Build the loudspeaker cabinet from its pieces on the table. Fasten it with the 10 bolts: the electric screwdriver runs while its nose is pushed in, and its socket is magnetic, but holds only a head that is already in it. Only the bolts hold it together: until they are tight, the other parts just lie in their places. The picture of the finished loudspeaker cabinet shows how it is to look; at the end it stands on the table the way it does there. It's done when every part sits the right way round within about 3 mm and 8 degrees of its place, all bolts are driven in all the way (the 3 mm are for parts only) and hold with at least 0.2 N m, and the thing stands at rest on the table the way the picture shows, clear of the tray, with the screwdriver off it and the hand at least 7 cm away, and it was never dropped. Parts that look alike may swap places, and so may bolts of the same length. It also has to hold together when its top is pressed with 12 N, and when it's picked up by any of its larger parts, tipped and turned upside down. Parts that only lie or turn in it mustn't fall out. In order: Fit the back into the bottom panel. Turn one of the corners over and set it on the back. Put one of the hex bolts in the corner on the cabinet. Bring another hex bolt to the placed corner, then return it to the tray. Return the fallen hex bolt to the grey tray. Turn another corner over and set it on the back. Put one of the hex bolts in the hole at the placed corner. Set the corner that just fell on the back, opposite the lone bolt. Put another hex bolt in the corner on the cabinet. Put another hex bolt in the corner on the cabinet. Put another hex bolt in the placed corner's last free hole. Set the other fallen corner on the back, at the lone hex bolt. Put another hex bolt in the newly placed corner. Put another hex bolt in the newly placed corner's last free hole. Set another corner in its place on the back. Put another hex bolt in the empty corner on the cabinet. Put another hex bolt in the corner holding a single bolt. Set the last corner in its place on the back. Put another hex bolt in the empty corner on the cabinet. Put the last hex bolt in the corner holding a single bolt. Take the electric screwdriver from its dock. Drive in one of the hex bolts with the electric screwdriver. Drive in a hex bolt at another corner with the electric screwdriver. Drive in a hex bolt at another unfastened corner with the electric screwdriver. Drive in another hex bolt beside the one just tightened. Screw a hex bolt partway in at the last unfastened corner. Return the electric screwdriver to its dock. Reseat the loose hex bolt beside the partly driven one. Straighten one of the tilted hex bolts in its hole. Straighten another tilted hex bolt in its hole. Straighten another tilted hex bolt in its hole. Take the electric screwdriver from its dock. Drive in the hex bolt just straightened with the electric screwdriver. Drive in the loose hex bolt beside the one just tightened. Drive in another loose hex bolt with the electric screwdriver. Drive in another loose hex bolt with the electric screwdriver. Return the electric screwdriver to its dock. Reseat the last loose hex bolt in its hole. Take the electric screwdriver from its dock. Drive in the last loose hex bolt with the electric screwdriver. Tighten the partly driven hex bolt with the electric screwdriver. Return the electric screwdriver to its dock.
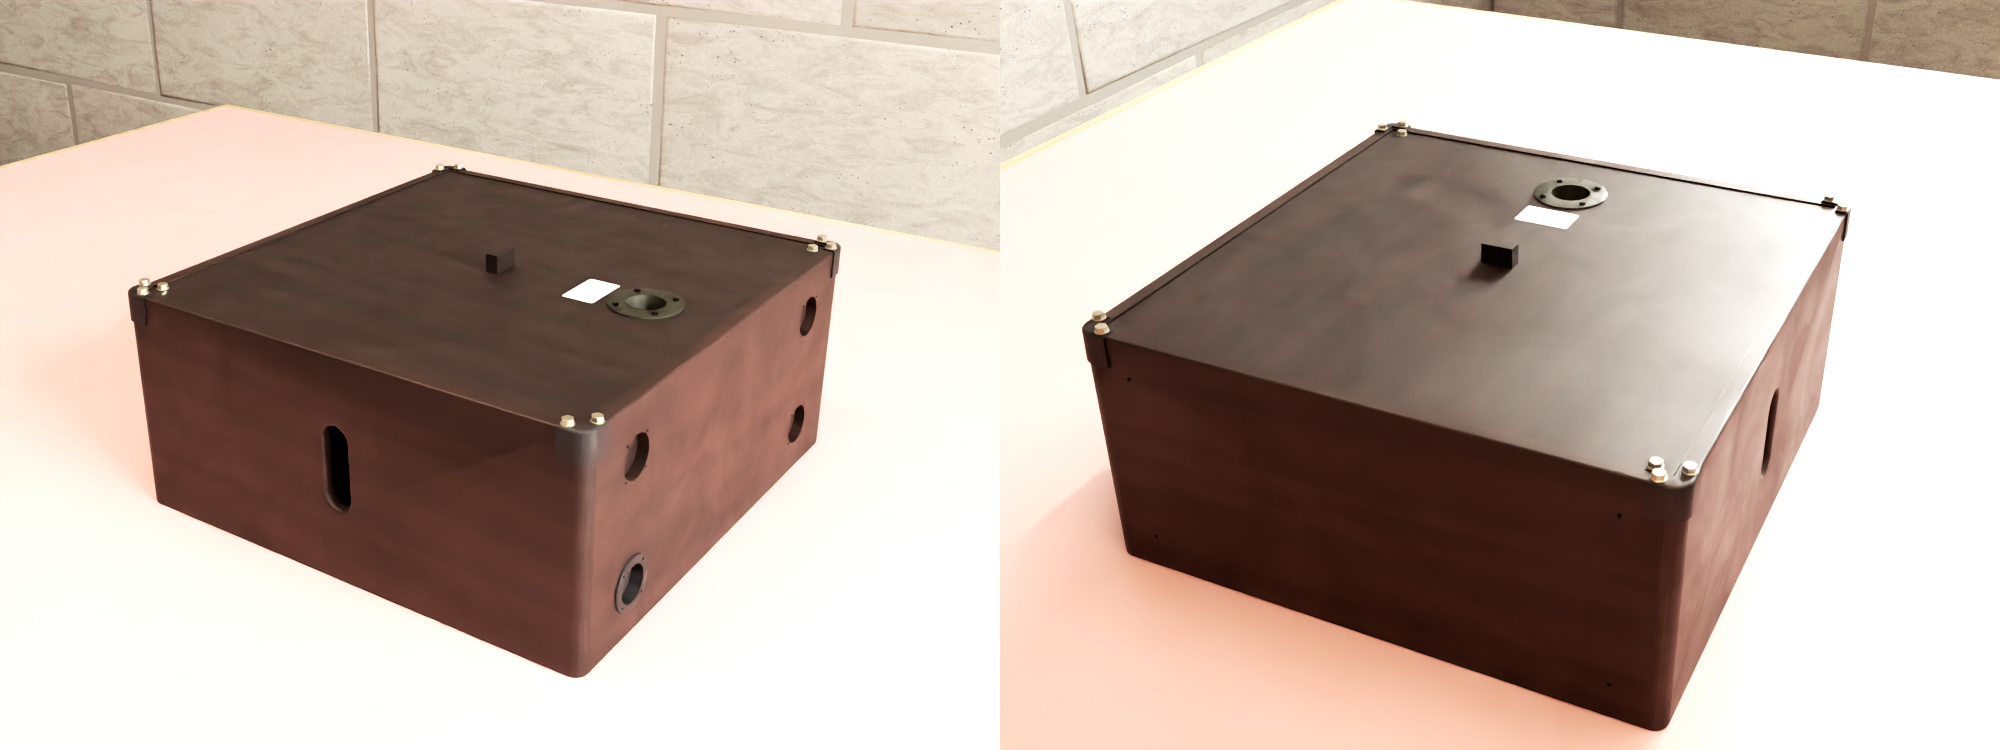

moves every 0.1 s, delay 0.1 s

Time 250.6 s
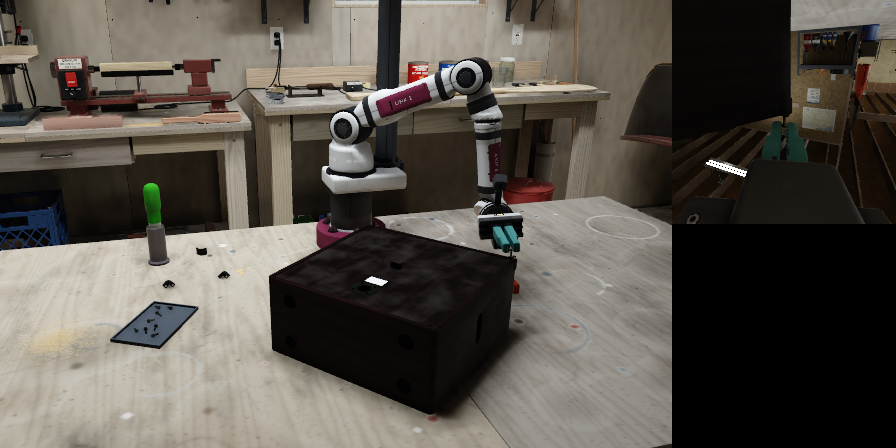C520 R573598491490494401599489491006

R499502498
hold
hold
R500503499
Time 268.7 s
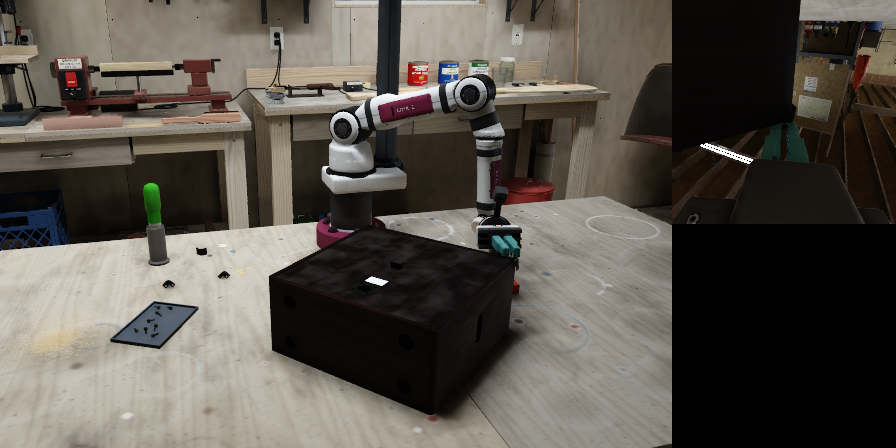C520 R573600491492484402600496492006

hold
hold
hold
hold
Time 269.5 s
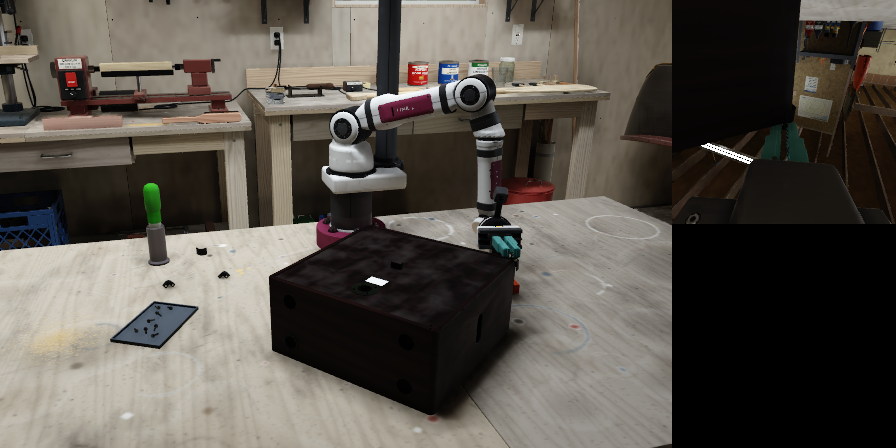C520 R573600491491484402600496492006

hold
R499502500
hold
hold
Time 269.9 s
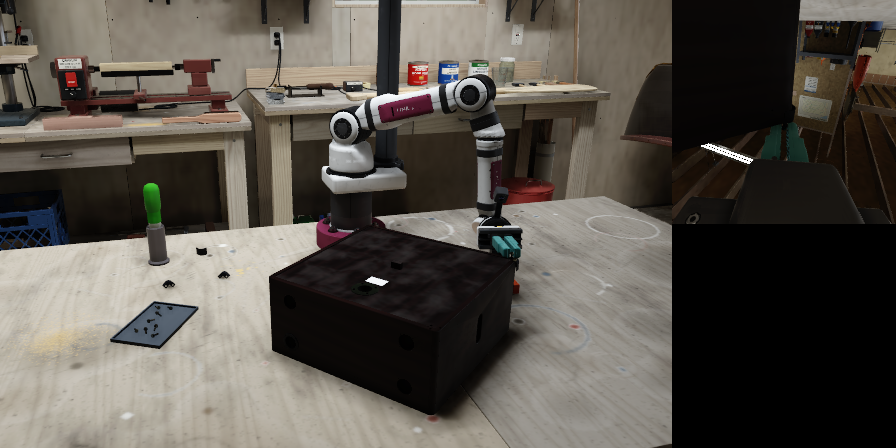C520 R573600491491484402600496492006

hold
hold
hold
hold
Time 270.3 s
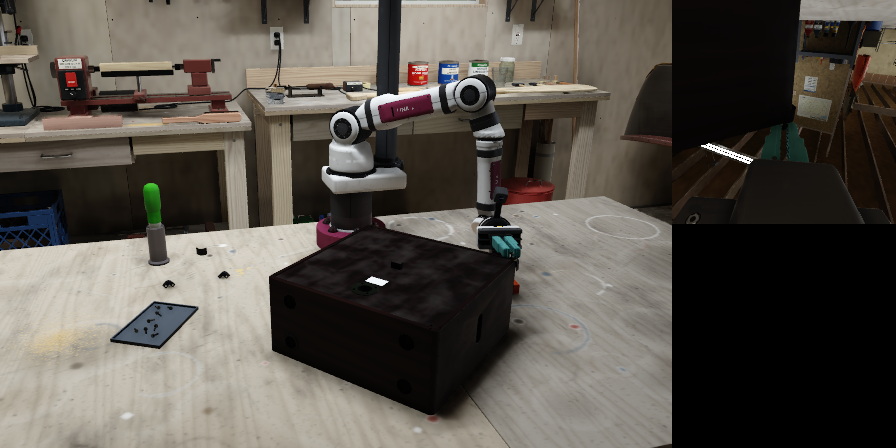C520 R573600491492484402600496492006

hold
hold
hold
hold
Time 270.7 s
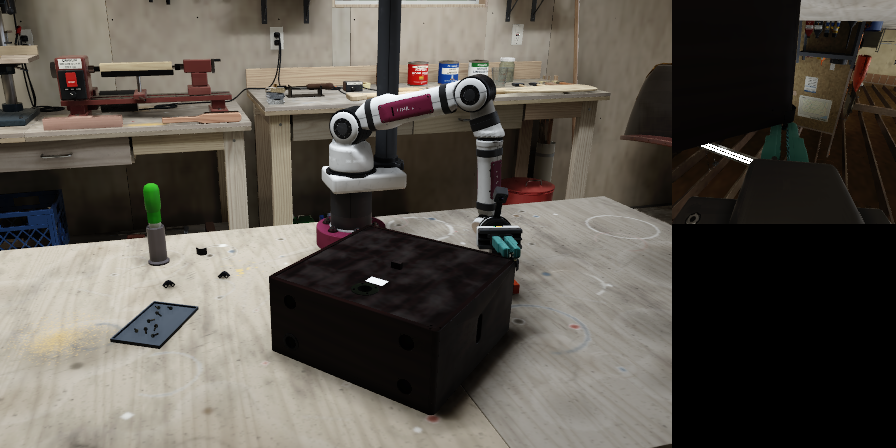C520 R573600491492484402600496492006

hold
hold
hold
hold
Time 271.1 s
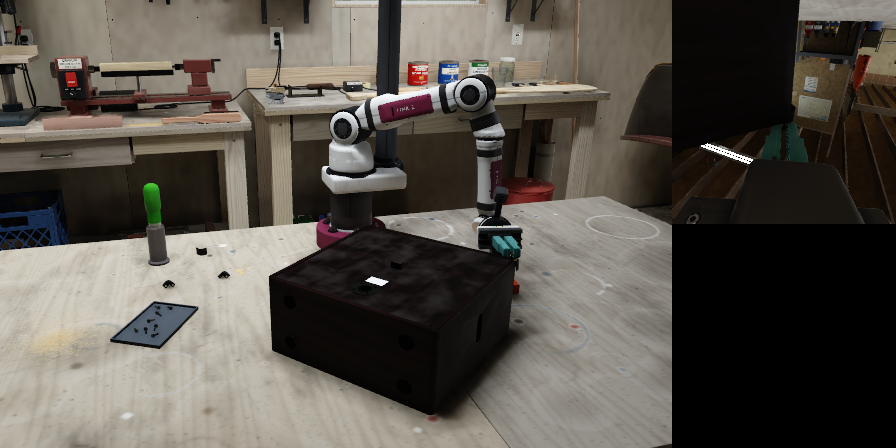C520 R573600491492484402600496492006

hold
hold
hold
hold
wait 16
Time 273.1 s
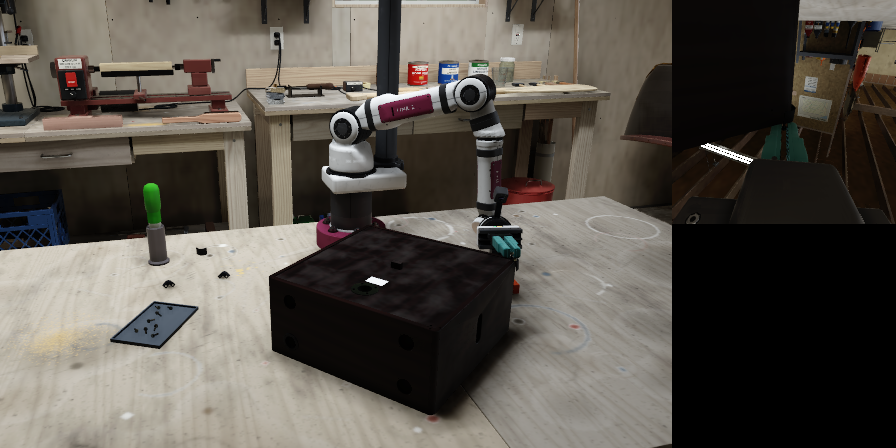C520 R573600491492484402600496492006

hold
hold
hold
hold
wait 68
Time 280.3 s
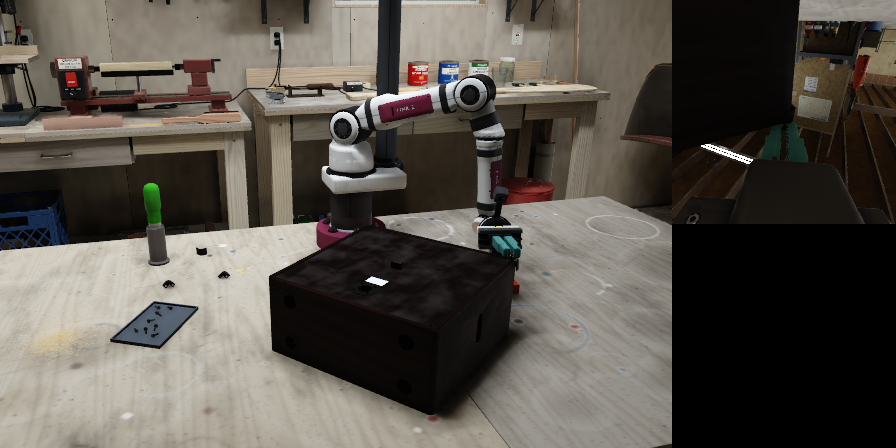C520 R573600491492484402600496492006

hold
hold
hold
hold
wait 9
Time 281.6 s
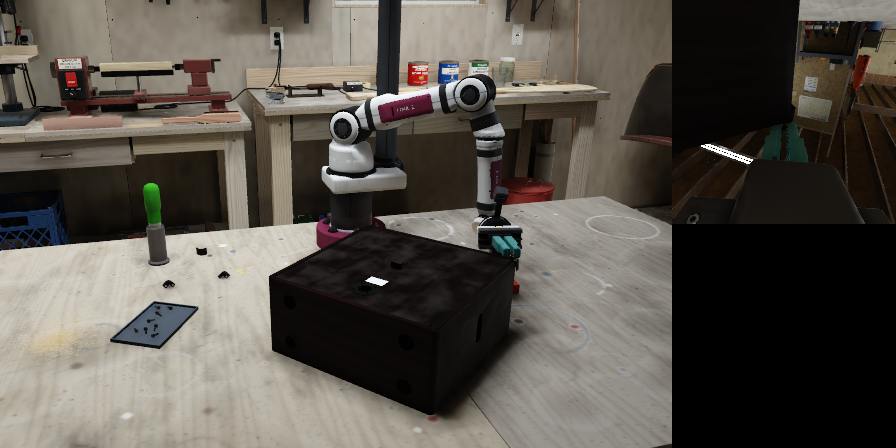C520 R573600491492484402600496492006

hold
hold
hold
hold
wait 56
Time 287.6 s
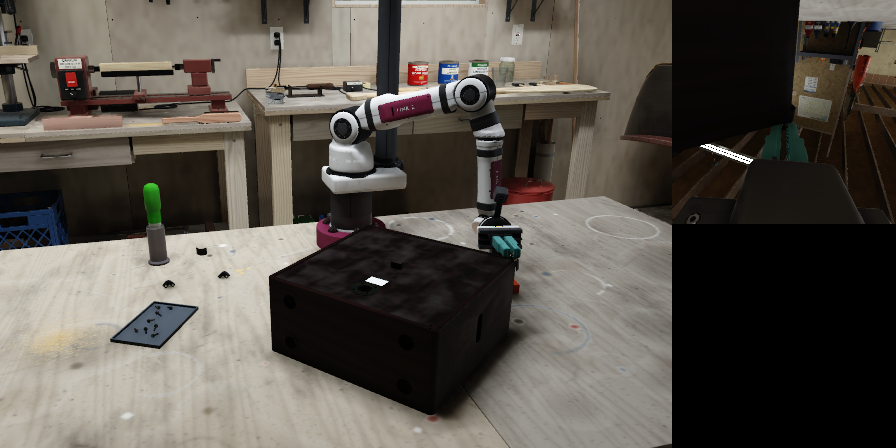C520 R573600491492484402600496492006

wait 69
R499501500
R499500500
hold
R499499500
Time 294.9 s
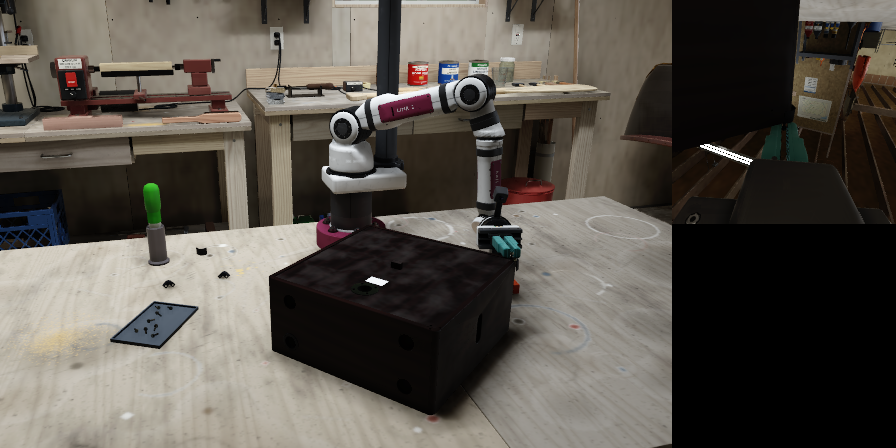C520 R573600491492485402600496492006

hold
hold
hold
hold
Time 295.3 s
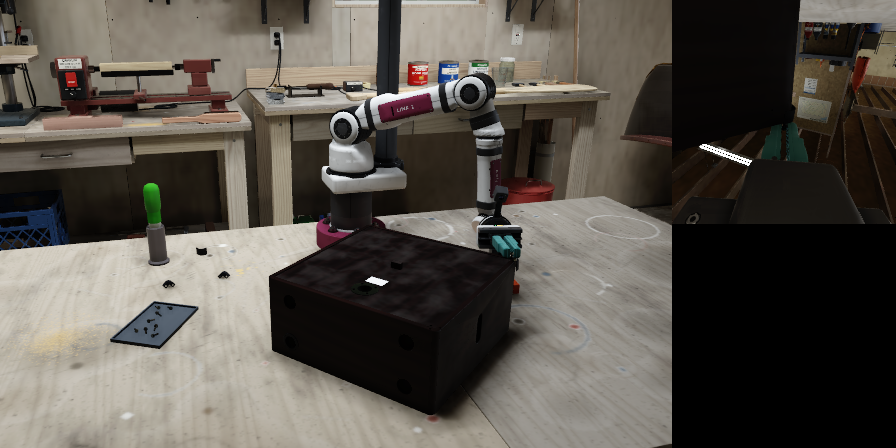C520 R573600491492485401600496492006

hold
hold
hold
hold
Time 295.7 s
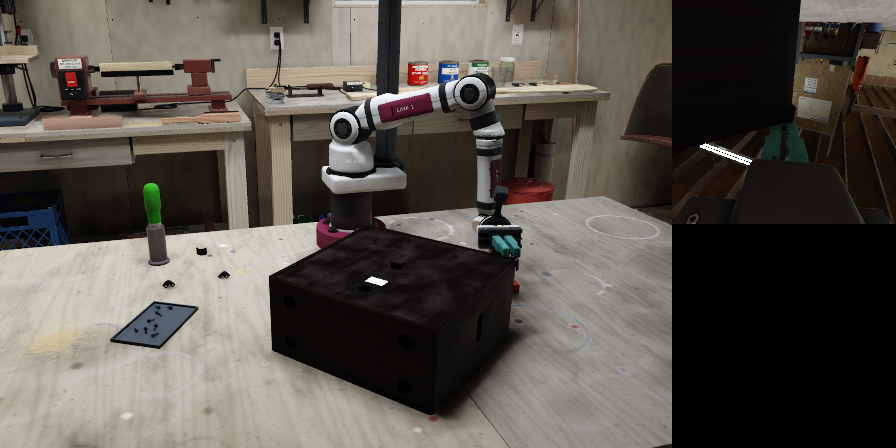C520 R573600491492485402600496492006

hold
hold
hold
hold
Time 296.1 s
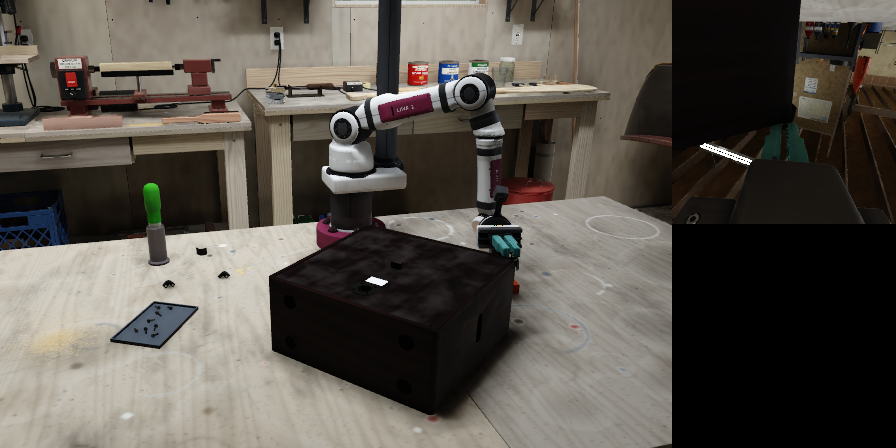C520 R573600491492485402600496492006

hold
hold
hold
hold
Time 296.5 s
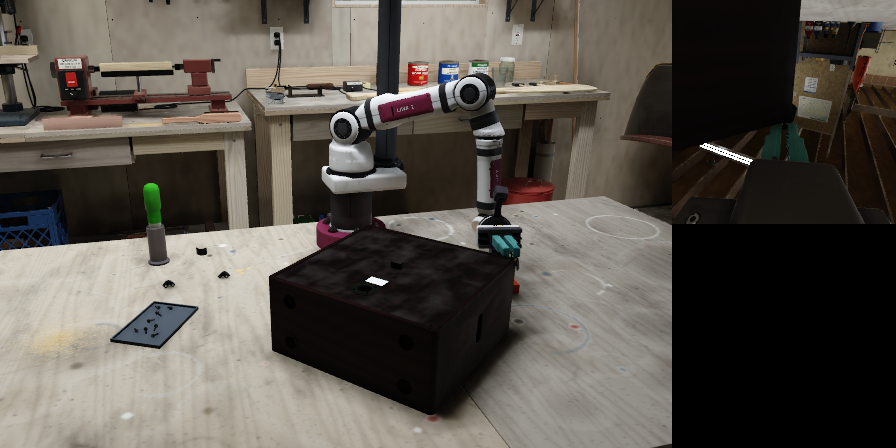C520 R573600491492485402600496492006

R500500500
hold
hold
hold
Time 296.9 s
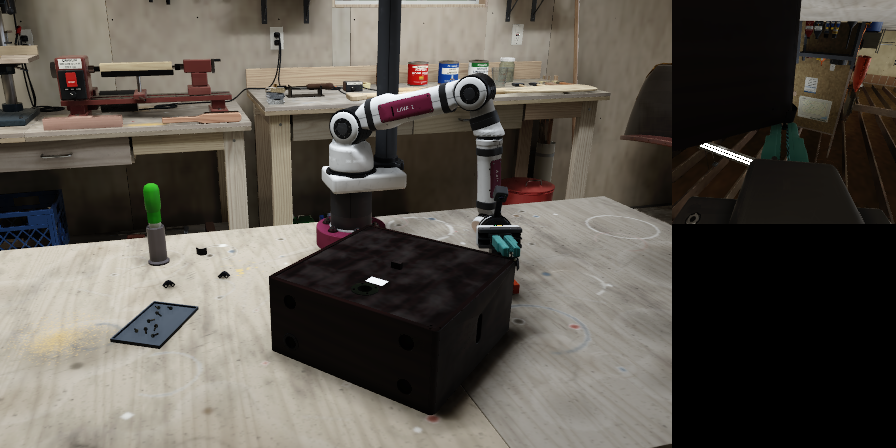C520 R573600491492484402600496492006

hold
hold
hold
hold
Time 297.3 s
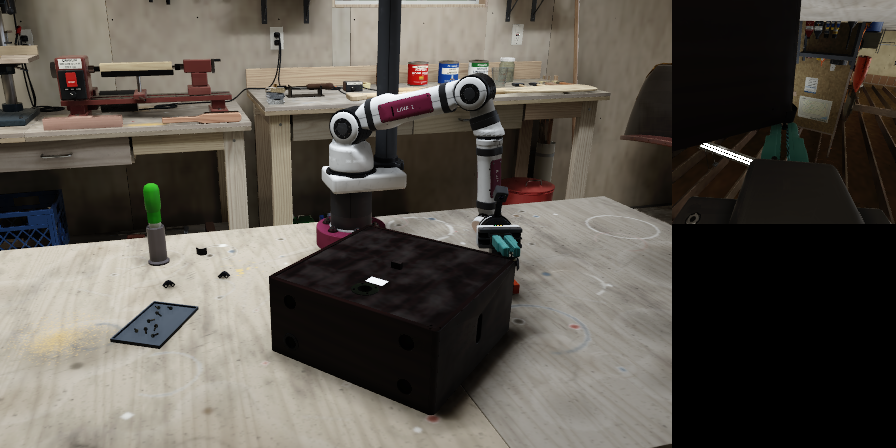C520 R573600491491484402600496492006

hold
hold
hold
hold
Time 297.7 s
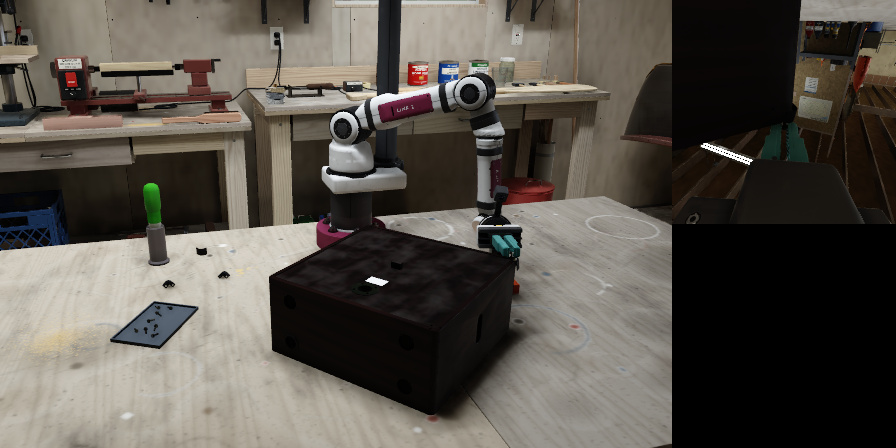C520 R573600491492484402600496492006

hold
hold
hold
hold
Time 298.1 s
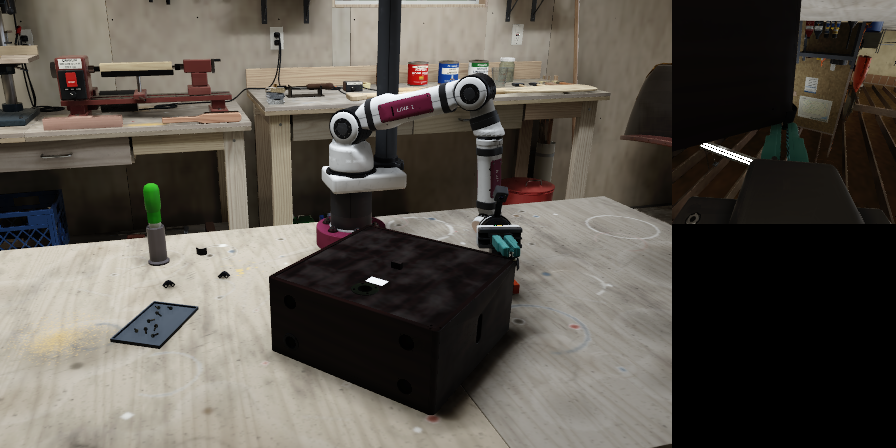C520 R573600491491484402600496492006

hold
hold
hold
hold
